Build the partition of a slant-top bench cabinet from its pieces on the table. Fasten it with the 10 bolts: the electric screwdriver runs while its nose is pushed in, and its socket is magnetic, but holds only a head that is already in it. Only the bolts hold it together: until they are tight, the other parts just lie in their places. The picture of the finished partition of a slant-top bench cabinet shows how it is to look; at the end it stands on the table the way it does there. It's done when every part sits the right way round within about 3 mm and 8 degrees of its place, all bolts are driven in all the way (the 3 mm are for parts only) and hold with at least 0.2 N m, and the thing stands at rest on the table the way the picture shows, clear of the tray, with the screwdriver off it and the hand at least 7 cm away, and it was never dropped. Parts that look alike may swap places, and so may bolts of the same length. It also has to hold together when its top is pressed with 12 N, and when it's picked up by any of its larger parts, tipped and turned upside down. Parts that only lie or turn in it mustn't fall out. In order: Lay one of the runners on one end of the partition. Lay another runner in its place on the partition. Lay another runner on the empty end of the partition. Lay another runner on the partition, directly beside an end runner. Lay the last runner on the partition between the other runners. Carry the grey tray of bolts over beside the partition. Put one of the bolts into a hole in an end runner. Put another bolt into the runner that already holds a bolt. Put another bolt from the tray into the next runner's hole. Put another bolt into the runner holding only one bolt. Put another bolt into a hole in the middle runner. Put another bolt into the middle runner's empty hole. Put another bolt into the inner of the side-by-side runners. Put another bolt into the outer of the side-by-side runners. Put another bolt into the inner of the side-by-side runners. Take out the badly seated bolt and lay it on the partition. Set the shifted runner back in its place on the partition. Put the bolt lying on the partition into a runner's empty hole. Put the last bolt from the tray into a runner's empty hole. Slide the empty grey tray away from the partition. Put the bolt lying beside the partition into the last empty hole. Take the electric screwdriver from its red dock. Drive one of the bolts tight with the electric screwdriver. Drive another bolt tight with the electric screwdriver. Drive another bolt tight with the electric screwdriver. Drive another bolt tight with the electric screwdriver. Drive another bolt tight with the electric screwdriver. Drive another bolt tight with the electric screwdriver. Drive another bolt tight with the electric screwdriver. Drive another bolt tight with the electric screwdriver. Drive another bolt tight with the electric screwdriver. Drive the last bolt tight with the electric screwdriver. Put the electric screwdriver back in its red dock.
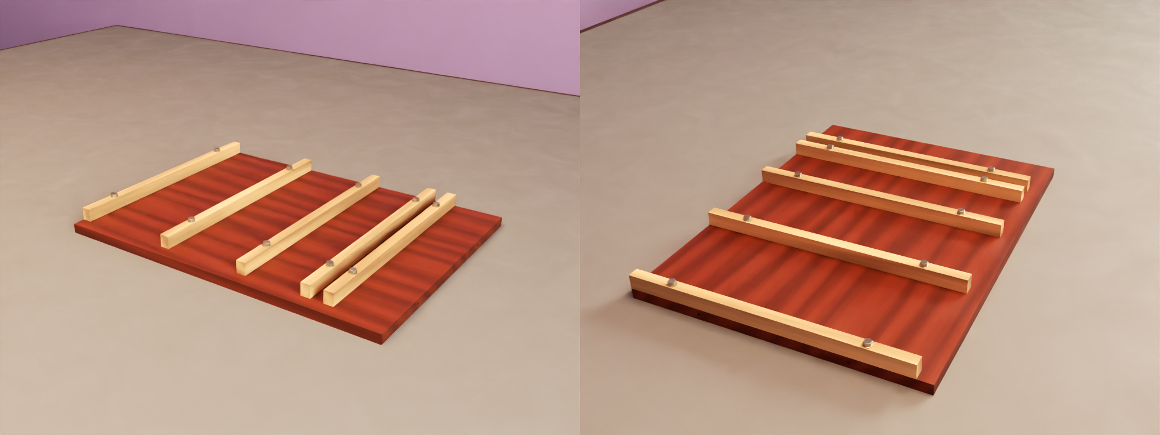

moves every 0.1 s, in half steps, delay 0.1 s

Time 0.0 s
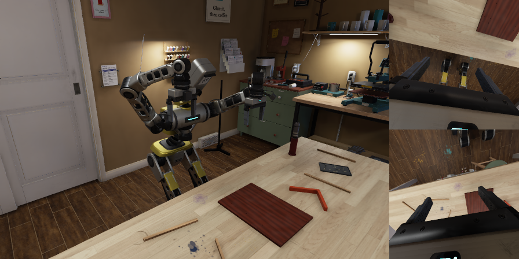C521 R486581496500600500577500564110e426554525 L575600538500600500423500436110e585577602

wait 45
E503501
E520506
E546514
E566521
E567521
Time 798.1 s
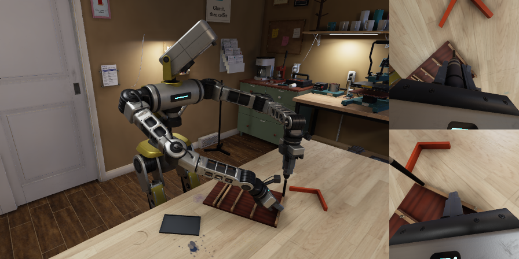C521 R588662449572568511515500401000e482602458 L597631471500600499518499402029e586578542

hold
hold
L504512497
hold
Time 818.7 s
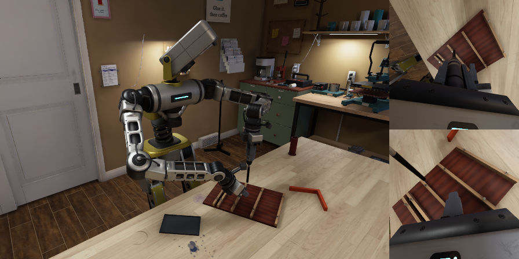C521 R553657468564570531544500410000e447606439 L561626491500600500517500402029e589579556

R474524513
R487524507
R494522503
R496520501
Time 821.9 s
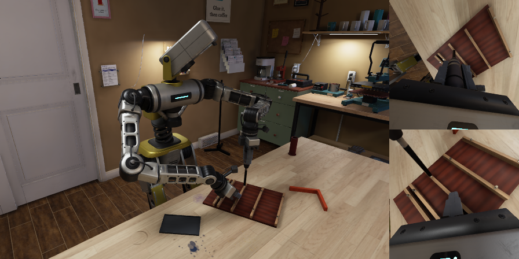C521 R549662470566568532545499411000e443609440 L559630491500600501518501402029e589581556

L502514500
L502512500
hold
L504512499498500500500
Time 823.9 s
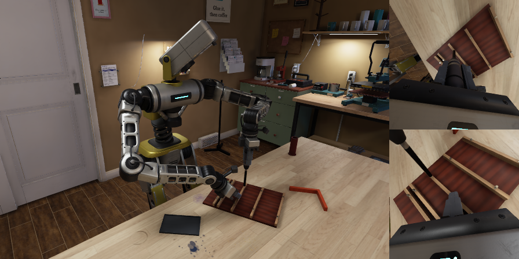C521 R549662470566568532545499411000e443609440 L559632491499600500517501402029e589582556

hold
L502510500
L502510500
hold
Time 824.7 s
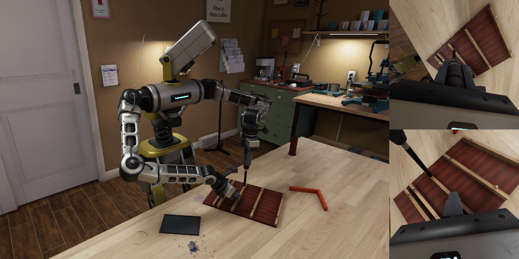C521 R549662470566568532545499411000e443609440 L559632491499600500517500402029e589582557

L502510500
hold
hold
hold
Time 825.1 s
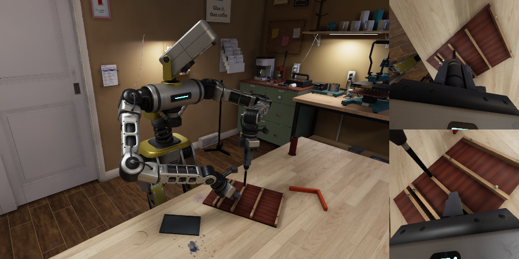C521 R549662470566568532545499411000e443609440 L559632491499600500517500402029e589582557

L500510498
hold
L500512500
hold
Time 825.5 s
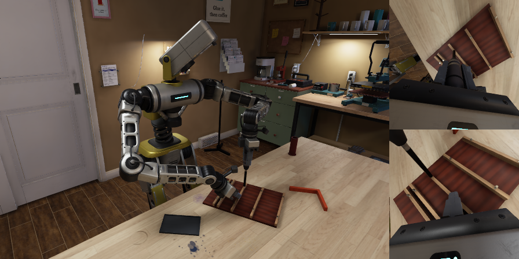C521 R549662470566568532545499411000e443609440 L559632491500600500517500402029e589582556

L502510500
L502510498
hold
hold
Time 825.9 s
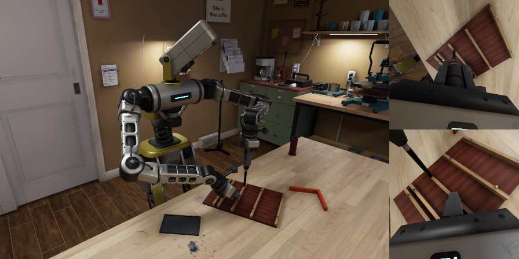C521 R549662470566568532545499411000e443609440 L559633491500600500517500402029e589582556

L500512498
hold
hold
hold
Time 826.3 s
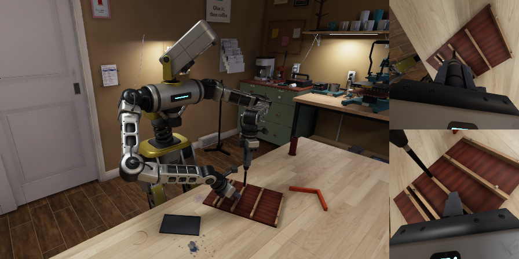C521 R549662470566568532545499411000e443609440 L559633491500600500518500402029e588582556

hold
L502512498
hold
hold
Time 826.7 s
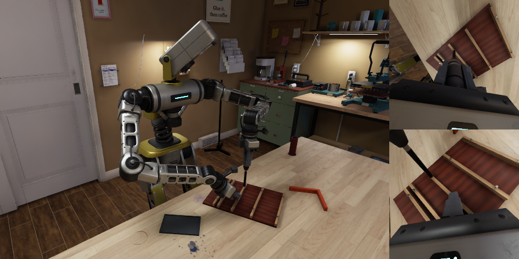C521 R549662470566568532545499411000e443609440 L559633491500600500517500402029e588582556

hold
hold
L502512500
hold
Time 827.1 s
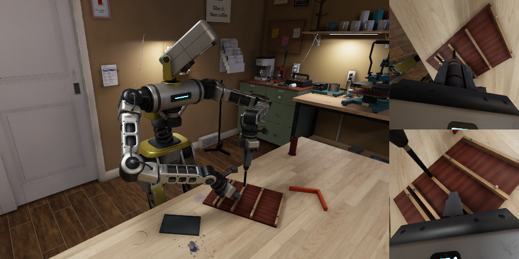C521 R549662470566568532545499411000e443609440 L559633491500600500517500402029e588582556

hold
hold
hold
hold
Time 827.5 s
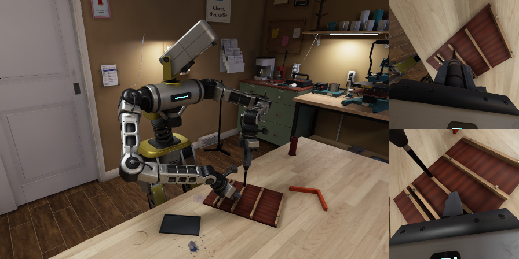C521 R549662470566568532545499411000e443609440 L559633491500600500517500402029e589582557

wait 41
L502510498
L502504500
L502492500
L500480498
R494522499 L498468498
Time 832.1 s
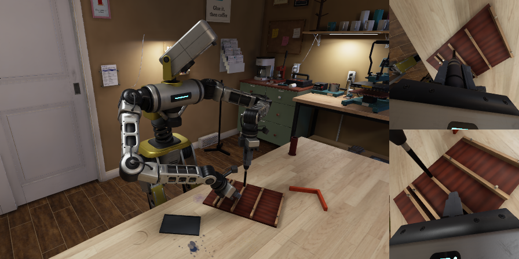C521 R549662470566568532545499411000e443609440 L559632491499600500517500402029e589582557

R494516499 L494460503
R494504501 L489466508
R494488501 L480480514
R487474507 L469492520
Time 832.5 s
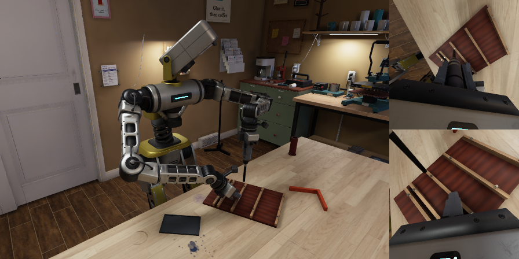C521 R548662470564570532545500411000e443609439 L557624492499600500517500402029e589579556

R471474518 L461502528
R456488527 L463510528
R450502528 L471510520
R457512521 L482506512
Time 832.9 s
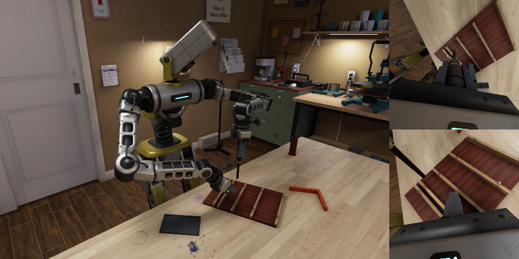C521 R542657473564570532545500410000e438608438 L550625497500600499517500402029e589580557

R472522514
R487524507
R494522503
R496520499
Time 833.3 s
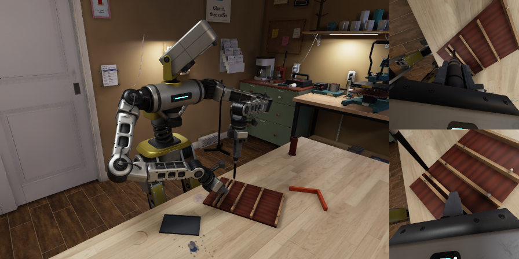C521 R536661477564570532545500411000e432610439 L548626499499600500517500402029e589581557

R496520499
R494524499
R492526500
hold
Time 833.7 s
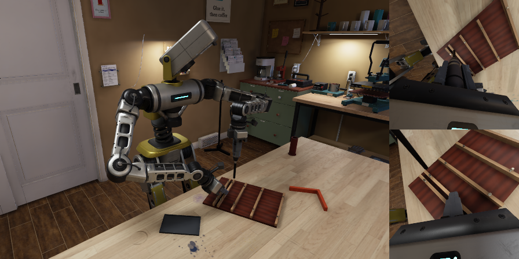C521 R536662477565569532545499411000e432610440 L548625499499600500517500402029e589581557

hold
hold
L502500498
hold
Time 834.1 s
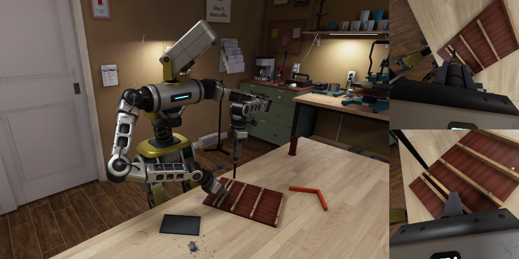C521 R535662477566568532545499411000e431610440 L548626499499600500517500402029e589581557

hold
hold
hold
hold
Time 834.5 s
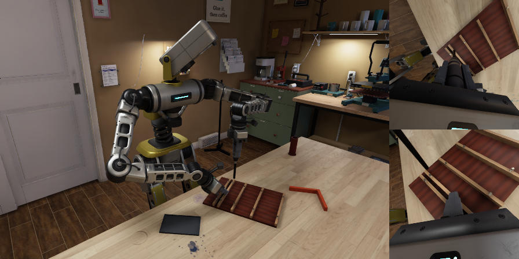C521 R535662477566568532545499411000e431610440 L548626499499600500517500402029e589581557

hold
hold
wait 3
L498504498
L493508497
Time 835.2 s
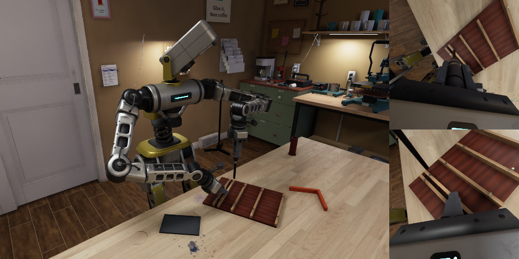C521 R535662477566568532545499411000e431610440 L548626499499600500517500402029e589581557

L493512497
L493516497
L495514497
L498510498
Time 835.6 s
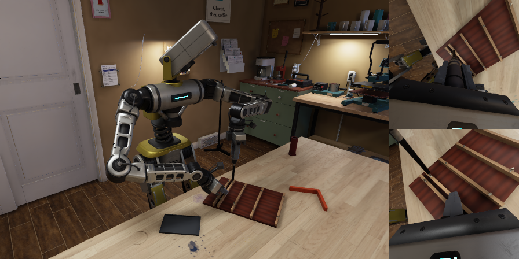C521 R535662477566568532545499411000e431610440 L546629498499600500517500402029e588583556

L500506498
L500506498
L500508498
L500512500
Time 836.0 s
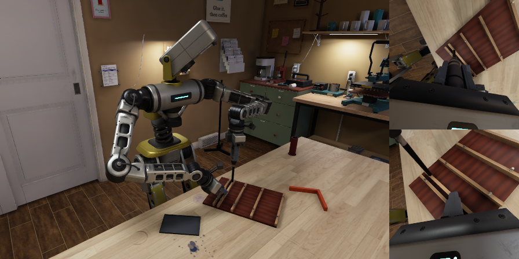C521 R535662477566568532545499411000e431610440 L546630498499600500517500402029e588583556

L500516500
L502516500
L502514500
L502516500
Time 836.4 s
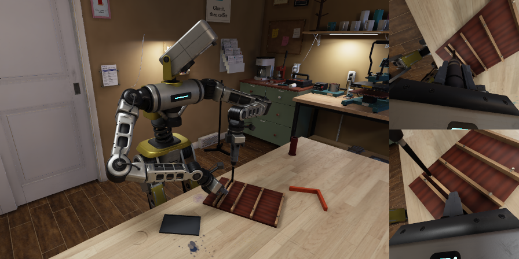C521 R535662477566568532545499411000e431610440 L545631498499600500517500402029e588584556

hold
L502512498
hold
L504512499
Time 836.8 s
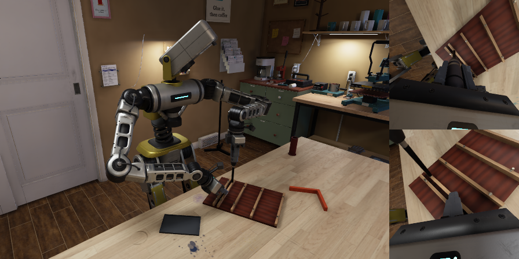C521 R535662477566568532545499411000e431610440 L545631498499600500517500402029e588584556

hold
L502512498
L502512498
hold
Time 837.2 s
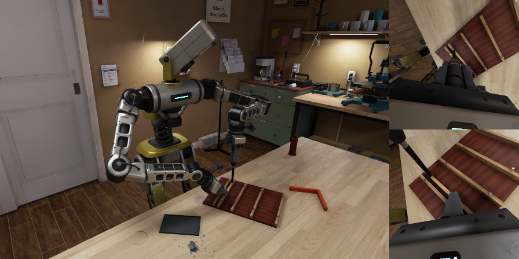C521 R535662477566568532545499411000e431610440 L546632498499600500517500402029e588584556

hold
L504512499
hold
hold
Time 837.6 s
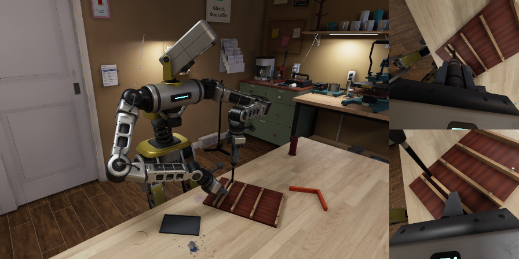C521 R535662477566568532545499411000e431610440 L546632498499600500517500402029e588584556

hold
hold
hold
hold
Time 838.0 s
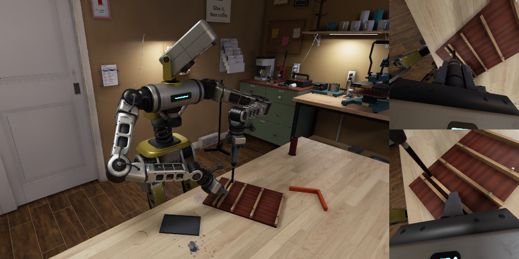C521 R535662477566568532545499411000e431610440 L546632498499600500517500402029e588584556

hold
hold
L502510498
L502512498
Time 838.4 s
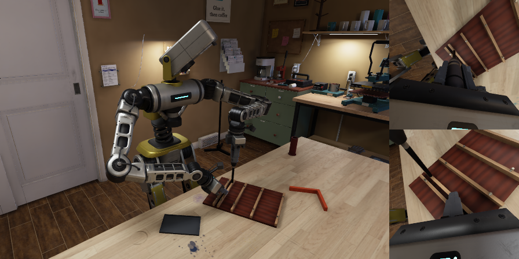C521 R535662477566568532545499411000e431610440 L546632498499600500517500402029e588584556

hold
L504512499
hold
hold
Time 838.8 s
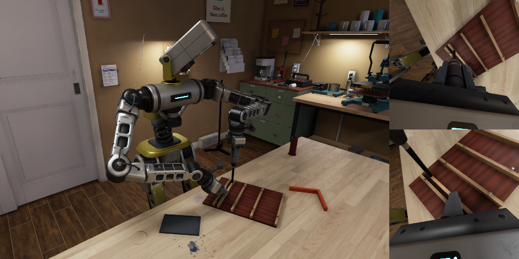C521 R535662477566568532545499411000e431610440 L546632498499600500517500402029e588584556

hold
hold
L502510500
hold
